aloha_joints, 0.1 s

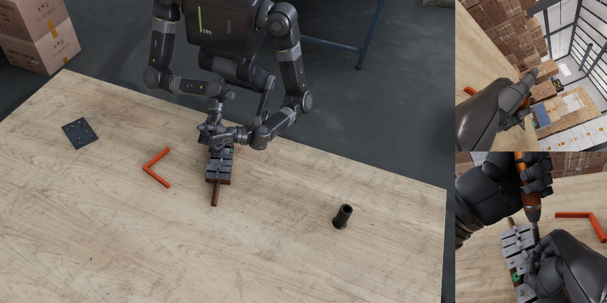R joints 31 4 -77 105 -18 -80 118, 378 157 46, 27 62 -74, 92 -39 1, 0, tips 18 40 106, 19 49 107, 7 45 64, -11 42 58, -22 42 52. L joints 8 23 -8 104 116 -51 22, 423 86 215, -21 -94 26, -97 24 6, 0, tips 66 -95 79, 22 -32 70, 5 -30 61, -11 -29 59, -29 -50 72. Torso joints 282. Base. Camera 1167 517 1083, -58 -25 -77, -40 91 1
[0.136, 0.409, -0.148, 1.808, 2.026, -0.884, 0.386, 0.00, 0.066, -0.095, 0.079, 0.022, -0.032, 0.070, 0.005, -0.030, 0.061, -0.011, -0.029, 0.059, -0.029, -0.050, 0.072, 0.548, 0.071, -1.342, 1.830, -0.319, -1.404, 2.067, 0.00, 0.018, 0.040, 0.106, 0.019, 0.049, 0.107, 0.007, 0.045, 0.064, -0.011, 0.042, 0.058, -0.022, 0.042, 0.052, 0.282, 0.000, 0.000, 0.000]

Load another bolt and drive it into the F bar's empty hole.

[0.137, 0.418, -0.150, 1.813, 2.019, -0.880, 0.397, 0.00, 0.064, -0.096, 0.080, 0.022, -0.035, 0.064, 0.005, -0.033, 0.058, -0.011, -0.031, 0.056, -0.029, -0.050, 0.072, 0.547, 0.072, -1.344, 1.826, -0.321, -1.400, 2.069, 0.00, 0.018, 0.043, 0.104, 0.020, 0.048, 0.106, 0.007, 0.045, 0.064, -0.011, 0.042, 0.058, -0.021, 0.041, 0.053, 0.282, 0.000, 0.000, 0.000]
